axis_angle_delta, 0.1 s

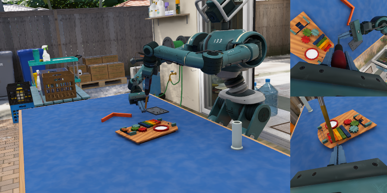R 504 -108 68, 7 82 -56, 100 -9 0, 2. L 505 -15 229, -4 -44 -90, -63 -68 36, 34. Base. Camera 1083 1354 520, -37 -90 -23, -92 39 -7

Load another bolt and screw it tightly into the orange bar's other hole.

right position: 0.0 0.0 0.0; gripper: 0.0
left position: 0.8 -0.3 -0.3; rotation: -0.97 -0.23 0.07 0.1; gripper: 0.0
